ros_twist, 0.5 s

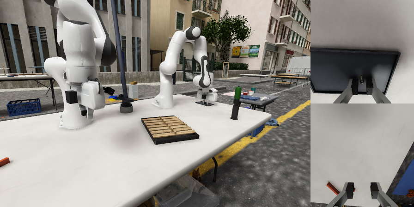R 482 -402 191, 0 0 -100, 99 17 0, 30. L 237 705 17, 0 0 -100, 100 -3 0, 14. Camera 1008 -524 355, -76 61 -25, 62 78 2

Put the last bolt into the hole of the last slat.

right_twist: {linear: {x: 0.000, y: 0.000, z: 0.000}, angular: {x: 0.00, y: 0.00, z: 0.00}}
right_gripper: {position: 0.030}
left_twist: {linear: {x: -0.001, y: -0.002, z: -0.002}, angular: {x: 0.00, y: 0.00, z: 0.06}}
left_gripper: {position: 0.014}
